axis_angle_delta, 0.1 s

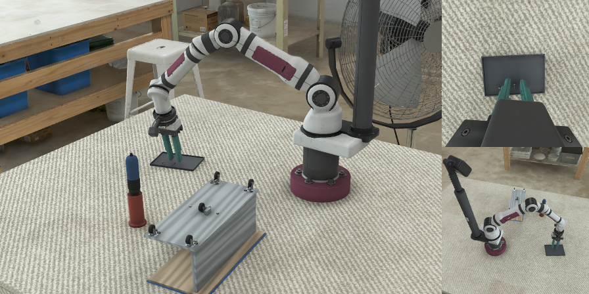R 114 -452 27, -23 -3 -97, -17 99 1, 20. Camera 1475 824 887, -71 -57 -41, -61 79 -3

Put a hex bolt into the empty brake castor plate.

position: -0.3 0.3 0.6; rotation: 0.50 -0.86 -0.06 8.1
